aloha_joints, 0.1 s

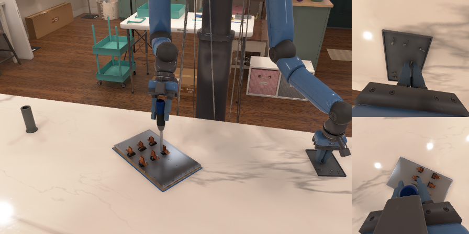R joints -20 -8 114 -10 -76 20, 480 -107 185, 52 1 -86, 0 -100 -1, 35. L joints 39 12 65 -5 -87 150, 363 470 17, -18 -2 -98, 14 -99 0, 9. Torso joints 785. Camera 1369 166 747, -83 -20 -52, -24 97 0
[0.675, 0.213, 1.137, -0.095, -1.512, 2.622, 0.10, -0.357, -0.134, 1.983, -0.175, -1.334, 0.353, 0.37, 0.785]

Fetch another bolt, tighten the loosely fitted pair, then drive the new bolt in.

[0.675, 0.216, 1.129, -0.096, -1.508, 2.623, 0.06, -0.355, -0.130, 1.983, -0.173, -1.338, 0.351, 0.00, 0.785]
